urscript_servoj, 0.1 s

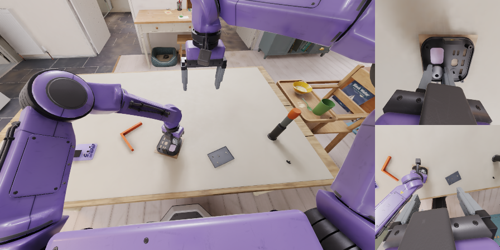R joints 142 21 59 85 103 108 -164, 483 -78 379, 0 0 -100, 0 -100 0, 94. L joints 117 -1 35 91 -35 -49 -141, 485 35 29, 0 0 -100, 53 85 0, 27. Torso joints 705. Base. Camera 123 -6 652, 59 -5 -80, -8 -100 0
servoj([2.4729, 0.3615, 1.0369, 1.4897, 1.7978, 1.8876, -2.8610]) # right
rq_move(0) # right
servoj([2.0462, -0.0121, 0.6070, 1.5841, -0.6153, -0.8594, -2.4605]) # left
rq_move(181) # left
set_torso([0.705])
set_base([0.000, 0.000, 0.0000])

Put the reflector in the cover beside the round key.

servoj([2.4722, 0.3608, 1.0365, 1.4879, 1.7977, 1.8879, -2.8621]) # right
servoj([2.0435, -0.0131, 0.6061, 1.5821, -0.6163, -0.8582, -2.4608]) # left
rq_move(143) # left
set_base([0.000, 0.000, -0.0003])
